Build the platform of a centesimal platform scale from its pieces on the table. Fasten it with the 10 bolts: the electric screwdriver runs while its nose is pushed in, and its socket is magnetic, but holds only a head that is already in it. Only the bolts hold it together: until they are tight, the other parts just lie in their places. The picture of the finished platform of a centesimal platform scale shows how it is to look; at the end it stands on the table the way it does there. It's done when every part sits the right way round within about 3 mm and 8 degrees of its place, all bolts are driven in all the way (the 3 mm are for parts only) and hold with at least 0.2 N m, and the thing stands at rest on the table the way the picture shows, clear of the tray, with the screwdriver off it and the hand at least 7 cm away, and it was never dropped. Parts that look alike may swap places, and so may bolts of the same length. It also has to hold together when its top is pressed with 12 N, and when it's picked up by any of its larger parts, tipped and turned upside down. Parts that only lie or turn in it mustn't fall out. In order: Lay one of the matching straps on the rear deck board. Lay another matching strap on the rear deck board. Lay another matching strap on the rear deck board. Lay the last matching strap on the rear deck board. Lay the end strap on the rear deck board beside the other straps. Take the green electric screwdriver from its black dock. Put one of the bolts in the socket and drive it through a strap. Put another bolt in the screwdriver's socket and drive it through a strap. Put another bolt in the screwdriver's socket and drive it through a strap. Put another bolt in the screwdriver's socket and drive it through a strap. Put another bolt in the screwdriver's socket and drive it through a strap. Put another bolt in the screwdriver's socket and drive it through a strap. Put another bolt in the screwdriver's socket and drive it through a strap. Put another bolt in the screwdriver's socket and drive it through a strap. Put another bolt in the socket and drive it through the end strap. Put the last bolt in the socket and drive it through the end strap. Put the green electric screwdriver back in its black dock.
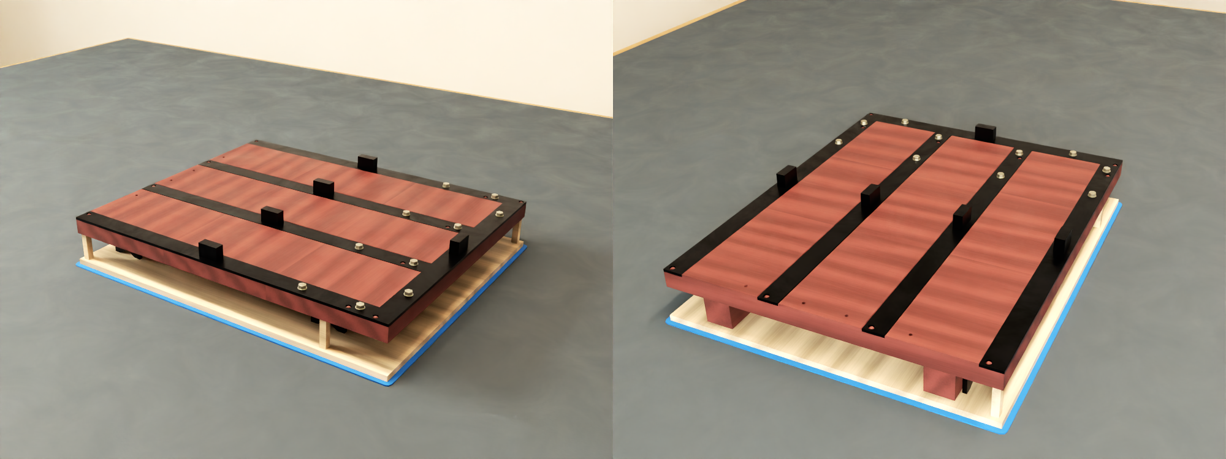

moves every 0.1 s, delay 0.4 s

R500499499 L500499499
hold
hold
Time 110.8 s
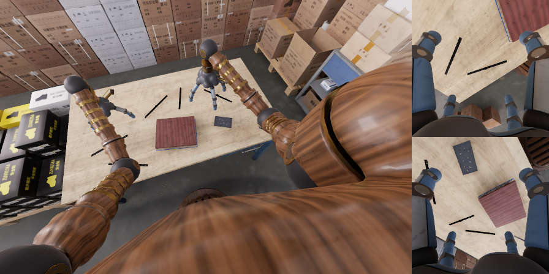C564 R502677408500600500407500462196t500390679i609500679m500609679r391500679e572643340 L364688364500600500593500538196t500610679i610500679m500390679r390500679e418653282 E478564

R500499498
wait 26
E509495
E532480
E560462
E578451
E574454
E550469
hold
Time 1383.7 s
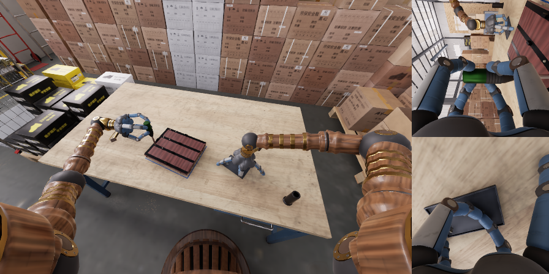C551 R552709357501600500477500403000t500492662i636500666m500508661r364500665e638595317 L417654394600501491493569428039t500531676i530502677m499472677r472499677e373634300 E500550

R501493499 Lt497480489
R501495499 Lt497480489
R501496499 Lt497480489
Lt497480489
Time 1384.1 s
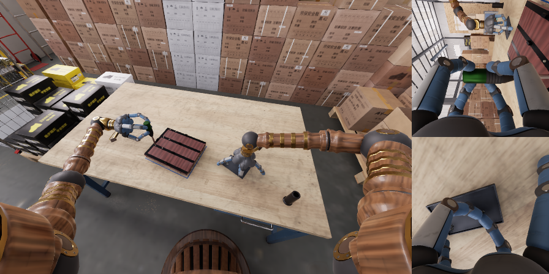C551 R552707357501600500477500403000t500492662i635500666m500508661r366500666e639594317 L417654394600501491493569428039t500531676i530502677m499472677r472499677e373634300 E500550

Lt497480489
Lt497480489
Lt497480489
Lt497480489
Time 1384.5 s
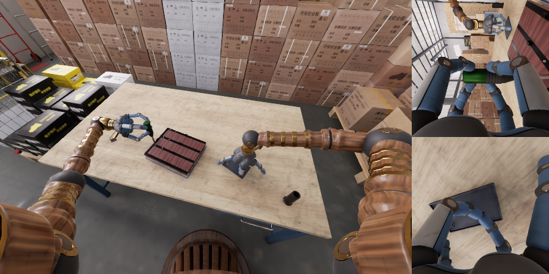C551 R552705357501600500477500403000t500492662i635500666m500508661r366500666e639593317 L417654394600501491493569428039t500531676i530502677m499472677r472499677e373634300 E500550

Lt497480489
Lt497480489
Lt497480489
Lt497480489
Lt497480489
Lt497480489
Lt497480489
Lt497480489
Lt497480489
Lt497480489
Lt497480489
Lt497480489
Lt497480489
Lt497480489
Lt497480489
Lt497480489
Lt497480489
Lt497480489
Lt497480489
Lt497480489
Lt497480489
Lt497480489
Lt497480489
Lt497480489
Lt497480489
Lt497480489
Lt497480489
Lt497480489
Lt497480489
Lt497480489
Lt497480489
Lt497480489
Lt497480489
Lt497480489
Lt497480489
Lt497480489
Lt497480489
Lt497480489
Lt497480489
Lt497480489
Lt497480489
Lt497480489
Lt497480489
Lt497480489
Lt497480489
Lt497480489
Lt497480489
Lt497480489
Lt497480489
Lt497480489
L501500499t497480489
L502501499t497480489
L501500500t497480489
Lt497480489
L500499498t497480489
Lt497480489
L502499498t497480489e500496504
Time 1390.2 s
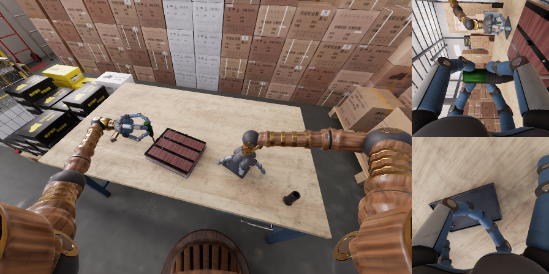C551 R552705357501600500477500403000t500492662i635500666m500508661r366500666e639593317 L417655394600501491493569428039t500531676i530502677m499472677r472499677e373633300 E500550

L502499499t497480489
L500499500t497480489
Lt497480490
L501497497t497480490
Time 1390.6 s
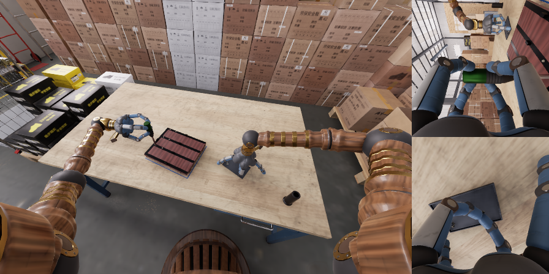C551 R552705357501600500477500403000t500492662i635500666m500508661r366500666e639593317 L417655394600501491493569428039t500531676i530502677m499472677r472499677e373633300 E500550

Lt497480490
L501498499t497480489
Lt497480489
L500498499t497480489
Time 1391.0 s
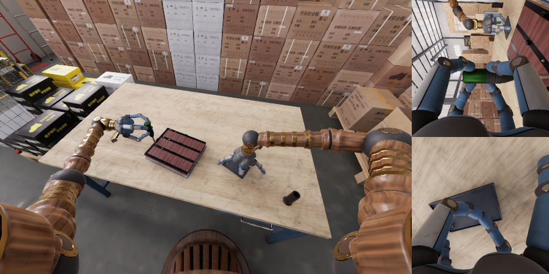C551 R552705357501600500477500403000t500492662i635500666m500508661r366500666e639593317 L417656394600501491493569428039t500531676i530501677m499472677r472499677e373633301 E500550

L499498497t497480489
L501498497t497480489
L502498499t497480489
L501498501t497480489
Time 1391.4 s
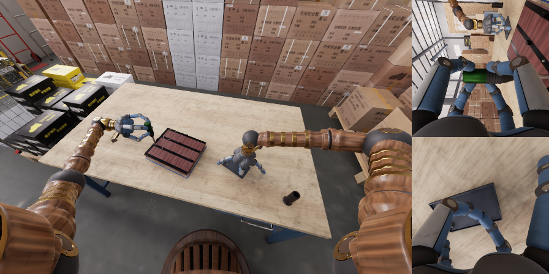C551 R552705357501600500477500403000t500492662i635500666m500508661r366500666e639593317 L417655394600501491493569428039t500531677i530502677m499472677r472499677e373633300 E500550

L499498500t497480489
L500499497t497480489
L502499496t497480489
L503499499t497480489
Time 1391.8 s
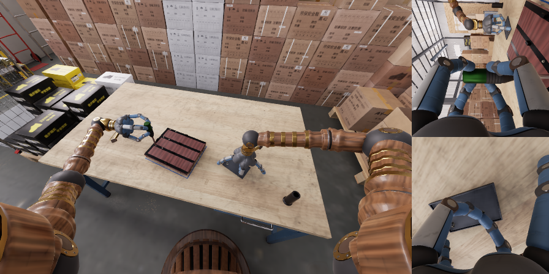C551 R552705357501600500477500403000t500492662i635500666m500508661r366500666e639593317 L417655394600501491493569428039t500531676i530502677m499472677r472499677e373633300 E500550

L502499501t497480489
L499499499t497480489
Lt497480489
L502498497t497480490
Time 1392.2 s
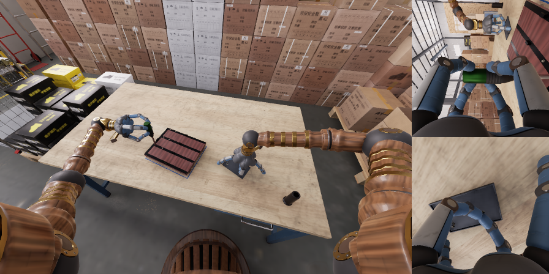C551 R552705357501600500477500403000t500492662i635500666m500508661r366500666e639593317 L417655393600501491493569428039t500531676i530502677m499472677r472499677e373633300 E500550

L504499497t497480490
L501500498t497480489
Lt497480489
L500499500t497480489
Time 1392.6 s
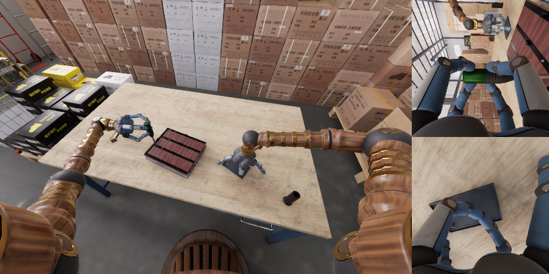C551 R552705357501600500477500403000t500492662i635500666m500508661r366500666e639593317 L417655394600501491493569428039t500531676i530502677m499472677r472499677e373633300 E500550

Lt497480489
Lt497480489
L501498498t497480489
Lt497480489
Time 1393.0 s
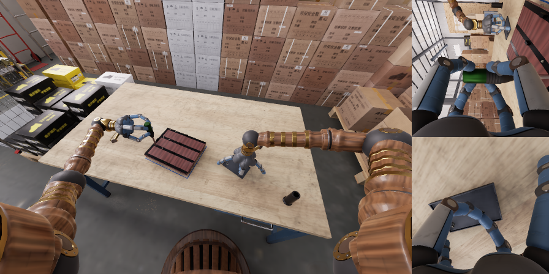C551 R552705357501600500477500403000t500492662i635500666m500508661r366500666e639593317 L417656393600501491493570428039t500531676i530502677m499472677r472499677e373634300 E500550

Lt497480489
Lt497480489
Lt497480489
Lt497480489
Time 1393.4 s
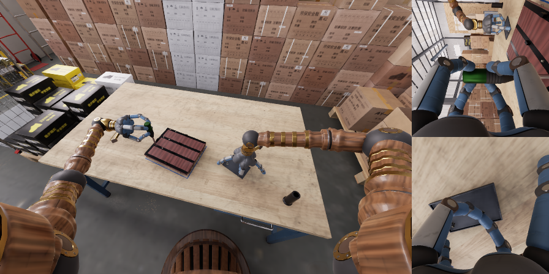C551 R552705357501600500477500403000t500492662i635500666m500508661r366500666e639593317 L417656394600501491493569428039t500531676i530502677m499472677r472499677e373633300 E500550

Lt497480489
Lt497480489
Lt497480489
Lt497480489
Lt497480489
Lt497480489
Lt497480489
Lt497480489
Lt497480489
Lt497480489
Lt497480489
Lt497480489
Lt497480489
Lt497480489
Lt497480489
Lt497480489
Lt497480489
Lt497480489
Lt497480489
Lt497480489
Lt497480489
Lt497480489
Lt497480489
Lt497480489
Lt497480489
Lt497480489
Lt497480489
Lt497480489
Lt497480489
Lt497480489
Lt497480489
Lt497480489
Lt497480489
Lt497480489
Lt497480489
Lt497480489
Lt497480489
Lt497480489
Lt497480489
Lt497480489
Lt497480489
Lt497480489
L501500499t497480489
L501502499t497480489
L500503498t497480489
L500503498t497480489
Lt497480489
L501503499t497480489
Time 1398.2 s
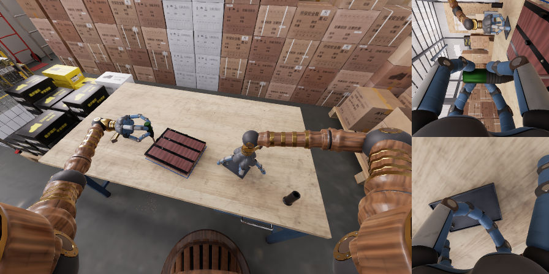C551 R552705357501600500477500403000t500492662i635500666m500508661r366500666e639593317 L417656394600501491493569428039t500531676i530502677m499472677r472499677e373633300 E500550

Lt497480489
Lt497480489
L501503499t497480489
Lt497480489
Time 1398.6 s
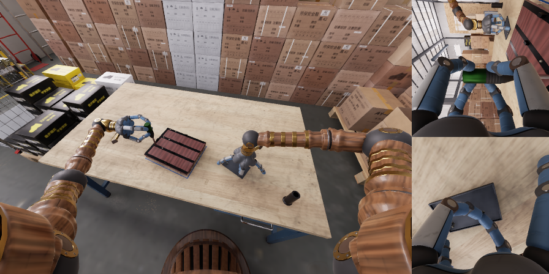C551 R552705357501600500477500403000t500492662i635500666m500508661r366500666e639593317 L417657394600500491494570428039t500531676i530501677m499472677r472498677e374634301 E500550

L501503499t497480489
L501503499t497480489
L501503499t497480489
L501504499t497480489
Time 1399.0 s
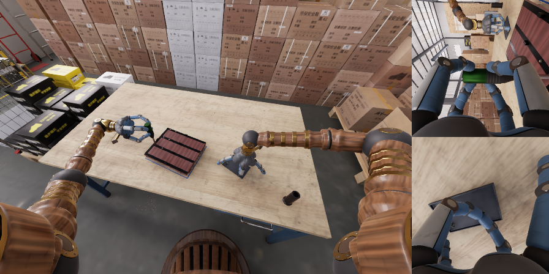C551 R552705357501600500477500403000t500492662i635500666m500508661r366500666e639593317 L417658394600500491494570428039t500531676i530501677m499472677r472498677e374633301 E500550

Lt497480489
Lt497480489
L501504498t497480489
Lt497480489
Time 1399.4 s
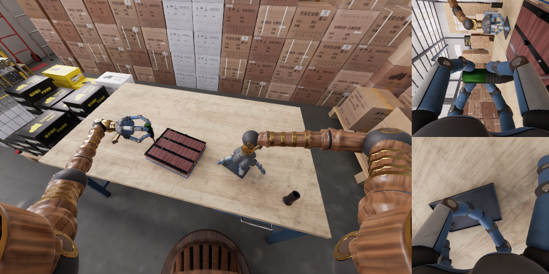C551 R552705357501600500477500403000t500492662i635500666m500508661r366500666e639593317 L417658394600500491494569428039t500531676i530501677m499472677r472498677e374633302 E500550

Lt497480489
L501504499t497481489
Lt497481489
Lt497481490i469481481
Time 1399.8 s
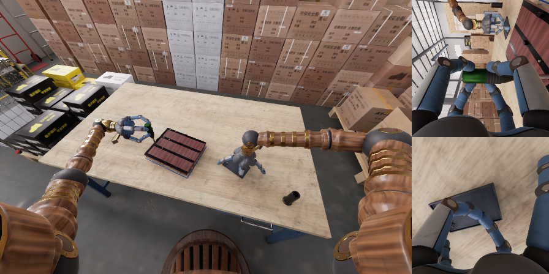C551 R552705357501600500477500403000t500492662i635500666m500508661r366500666e639593317 L417658394600500491494570428039t500531676i530501677m499472677r472498677e374633302 E500550

L501504498t497481490
Lt497481490
L501504499t497481490
Lt497481490
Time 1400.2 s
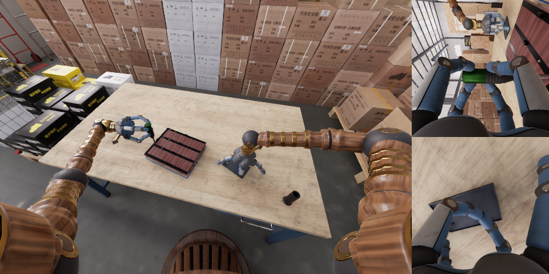C551 R552705357501600500477500403000t500492662i635500666m500508661r366500666e639593317 L417658394600500491494570428039t500531676i530501677m499472677r472498677e374633302 E500550

Lt497481490
Lt497481490
Lt497481490
Lt497481490
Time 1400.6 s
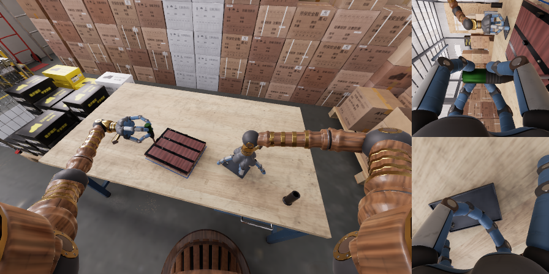C551 R552705357501600500477500403000t500492662i635500666m500508661r366500666e639593317 L417658394600500491494570428039t500531676i530501677m499472677r472498677e374633302 E500550

Lt497481490
Lt497481490
Lt497481490
Lt497480489i469481480
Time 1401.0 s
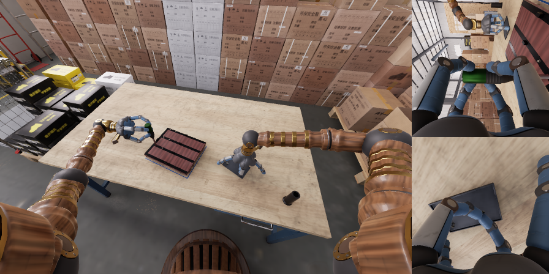C551 R552705357501600500477500403000t500492662i635500666m500508661r366500666e639593317 L417659394600500491494569428039t500531676i530501677m499472677r472498677e375633302 E500550

Lt497480489m518531480
Lt497480489
Lt497480489
Lt497480489
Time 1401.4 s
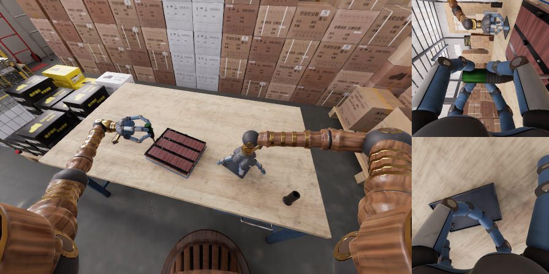C551 R552705357501600500477500403000t500492662i635500666m500508661r366500666e639593317 L417659394600500492494569428040t500531677i531502677m499472676r472498676e374634302 E500550

Lt497480489
Lt497480489
Lt497480489
Lt497480489
Lt497480489
Lt497480489
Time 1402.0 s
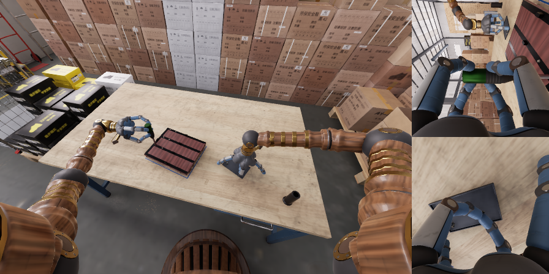C551 R552705357501600500477500403000t500492662i635500666m500508661r366500666e639593317 L417659394600500491494569428039t500531676i531501677m499472676r472498676e374634302 E500550

Lt497480489
Lt497480489
Lt497480489
Lt497480489
Lt497480489
Lt497480489
Lt497480489
Lt497480489
Lt497480489
Lt497480489
Lt497480489
Lt497480489
Lt497480489
Lt497480490
Lt497480489
Lt497480489
Lt497480489
Lt497480489
Lt497480489
Lt497480489
Lt497480489
Lt497480489
Lt497480489
Lt497480489
Lt497480489
Lt497480489
Lt497480489
Lt497480489
Lt497480489
Lt497480489
Lt497480489
Lt497480489
Lt497480489
Lt497480489
Lt497480489
Lt497480490i468481480
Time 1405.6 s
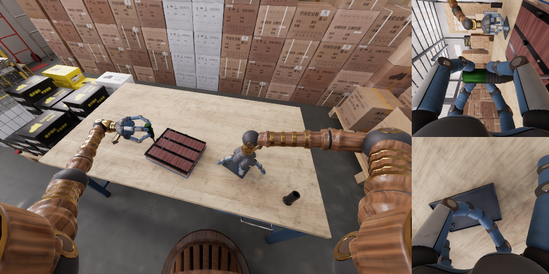C551 R552705357501600500477500403000t500492662i635500666m500508661r366500666e639593317 L417659394600500491494569428039t500531677i530501677m499472677r472498676e375633302 E500550

Lt497480490
Lt497480489
Lt497480489
Lt497480489
Lt497480489
Lt497480489
Lt497480489
Lt497480489r529520481
Lt497480489
Lt497480489
Lt497480489
Lt497480489
Lt497480489
Lt497480489
Lt497480489
Lt497480489
Lt497480489
Lt497480489
Lt497480489i468481479
Lt497480489
Lt497480489
Lt497480489
Lt497480489
Lt497480489
Lt497480489
Lt497480489
R500495499 L501497498t497480489
R500487499501501501500 L501487498t497480489e495497498
R501479500501504502500 L506476497t497480489
R501473501501509504500 L516464496t497480489
R500474502502513507500 L528463495t497480489e497505491
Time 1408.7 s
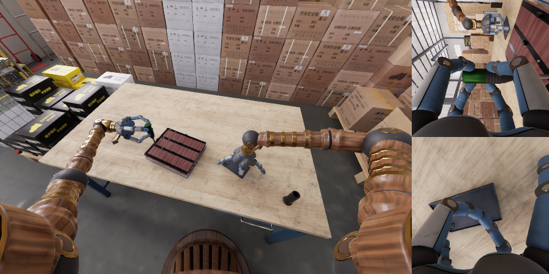C551 R552704357501600500477500403000t500492662i635500666m500508661r366500666e639593317 L417658394600500491494569428039t500531676i530501677m499472677r472498676e374634301 E500550

R500479502502514508500 L538468494500501499500t497480489
R500484502501515509500 L543471495500501499500t497480489e504507496
R499487503501516509500 L543472495500501499500t497480489
R499489503501515509500 L541472494t497480489
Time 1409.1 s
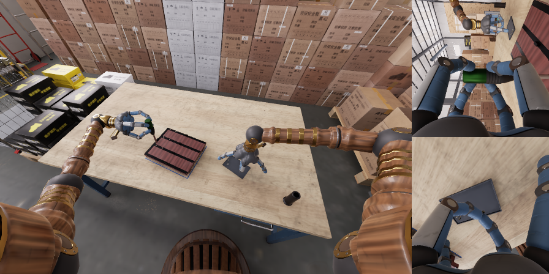C551 R552694358494600502465500406000t500492662i635500666m500508661r366500666e645590312 L424646393600501491493569428039t500531677i530502677m499472676r472499677e372635296 E500550

R498489502500515510500e510509481 L541473494500501499500t497480489e506504502
R499490501499515510500 L541473494t497480489
R499491502499515509500 L541474494t497480489
R499492502499515510500 L541474494500501499500t497480489e507500507
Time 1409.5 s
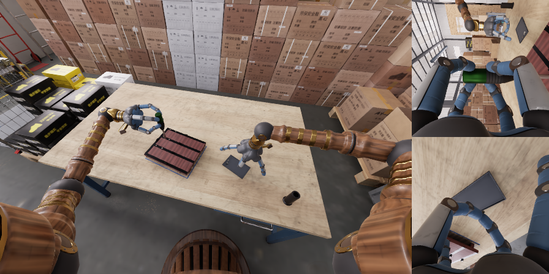C551 R551688359484599506446496416000t500492662i635500666m500508661r366500666e649592305 L440635391599501490492569428039t500531677i530502677m499472676r472499677e372638294 E500550

R499492502499515510500 L540474494t497480489
R499492502498514510500 L540473493t497480489m519530480
R499492502497514510500 L541473493500501500500t497480489i469480480e506497512
R499493502497514510500 L542472493t497480489
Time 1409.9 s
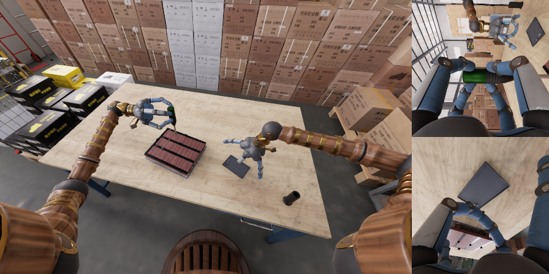C551 R550684361470595511428485433000t500492662i635500666m500508661r366500666e655598294 L460622389599501488491569428039t500531677i530502677m499472676r472499677e375640295 E500550

R499492502497514511500 L542473493t497480489e509494515
R498492502496514511500 L543474493t497480489
R498493502496513511500 L542473493501501499500t497480489e510492519
R498493502496513511500 L541473494t497480489
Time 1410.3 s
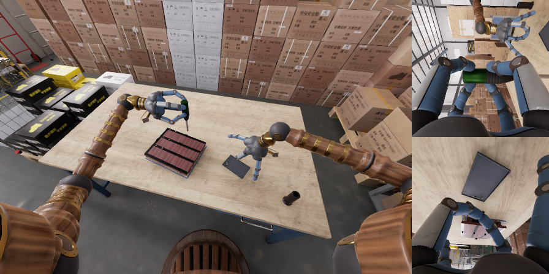C551 R549680362460591514419472449000t500492662i635500666m500508661r366500666e656603287 L476612387599502487489569429039t500531677i530502677m499472676r472499677e377639298 E500550

R499492502495513511500 L539473496t497480489e511488521
R498491502494512511500 L539474496500500499500t497480489
R498492502494512511500 L540475495500501499500t497480489e515486523
R498492503494512511500 L541474495t497480489
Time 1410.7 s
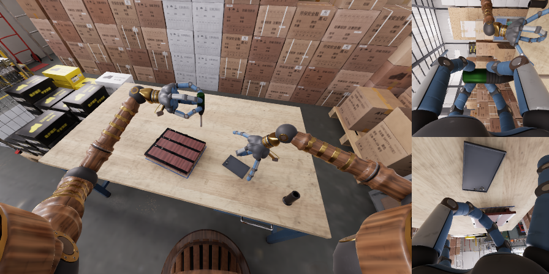C551 R548677364448583519416454471000t500492662i635500666m500508661r366500666e657612275 L497599384599502485488570429039t500531677i530502677m499472676r472499677e381635308 E500550

R499492503494512512500 L540473495500500500500t497480489
R498492502493511512500 L536475496t497480489e515484522
R498492502493511512500 L530479496500500499500t497480489
R497492502493511512500 L523483496t497480489
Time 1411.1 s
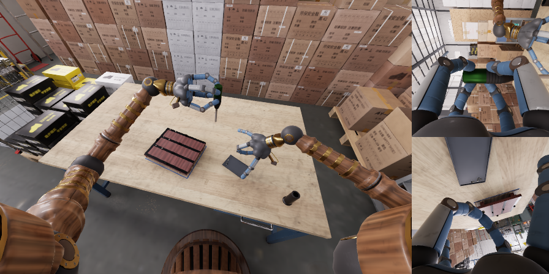C551 R547674365439576521421440490000t500492662i635500666m500508661r366500666e656618270 L513590383599501484487570429039t500531677i530502677m499472676r472499677e385630315 E500550

R497492502492510512500 L518487497t497479489e510491511
R497492502492509512500 L511491497t497479489
R498492502492509512500 L504496498t497480489
R497492501491509513500e493512493 Lt497480489
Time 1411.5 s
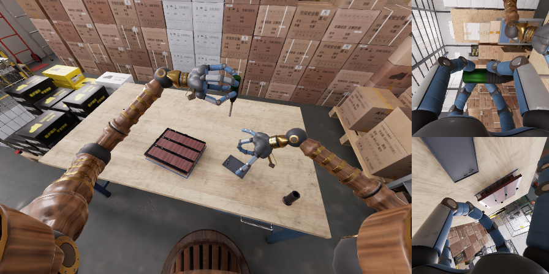C551 R546670367430567525433426510000t500492662i635500666m500508661r366500666e654624263 L528580381598501483487569429039t500531677i530502677m499472676r472499676e392623324 E500550

R497492502491509513500 Lt497479489
R497492502491508512500 Lt497479489
R498492502490507513500 Lt497479489
R498492502490507513500 Lt497479489
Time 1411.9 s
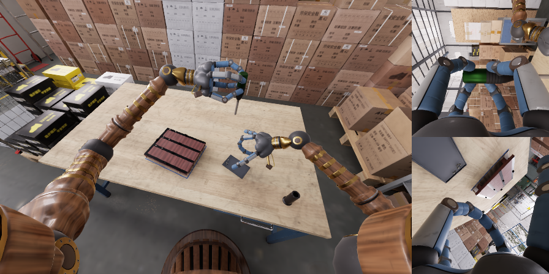C551 R545666368422557528451418529000t500492662i635500666m500508661r366500666e650631258 L533577381599501483487569429039t500531677i530502677m499472676r472499676e394621327 E500550

R497492503490507513500 Lt497479489
R497492503490506513500 Lt497479489
R497492502490505513500 Lt497479489
R497492502490505513500 Lt497479489
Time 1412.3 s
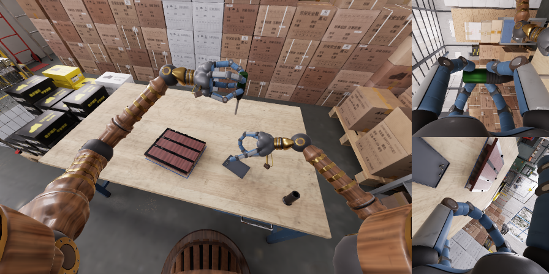C551 R544663370416545530472417547000t500492662i635500666m500508661r366500666e647636254 L533577381599501483487569429039t500531677i530502677m499472676r472498677e394621327 E500550

R497492503489505513500 Lt497479489
R497492502489505513500e492508500 Lt497479488
R497492502489504513500 Lt497479488
R497492502489503513500 Lt497479488
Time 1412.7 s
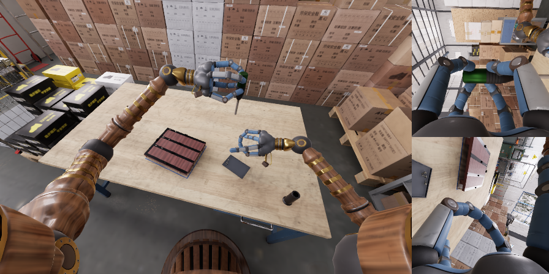C551 R543659371411533531493422562000t500492662i635500666m500508661r366500666e643642252 L533577381599501483487569429039t500531677i530502677m499472676r472498677e394621327 E500550

R497492502489503513500 Lt497479489
R497493503489503514500 Lt497479489
R497493502489502514500 Lt497479489
R496492501489501513500 Lt497479489
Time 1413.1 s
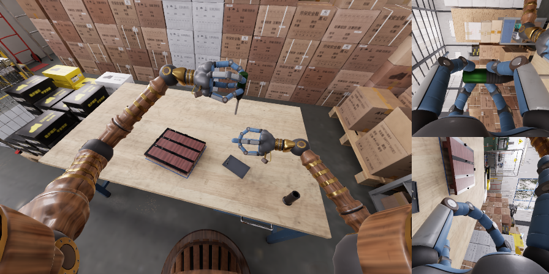C551 R542655373408521533512435575000t500492662i635500666m500508661r366500666e639646251 L533577381599501483487570429039t500531676i530502677m499472676r472498676e394621327 E500550

R497492502489501513500 Lt497479488
R497492502489500513500e492506505 Lt497479488
R497492502488499513500 Lt497479488
R497492503489499513500 Lt497479488
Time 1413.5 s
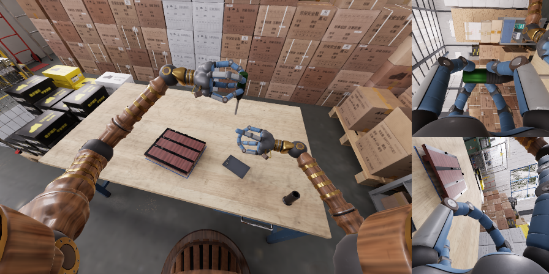C551 R541652374406507534527454585000t500492662i635500666m500508661r366500666e634651250 L533577381599501483487569429039t500531677i530502677m499472676r472498676e394621327 E500550

R497492503489499513500 Lt497479489
R497494502491499511500 Lt497479489
R497495501493499508500 Lt497479489
R498496500495499507500 Lt497479488
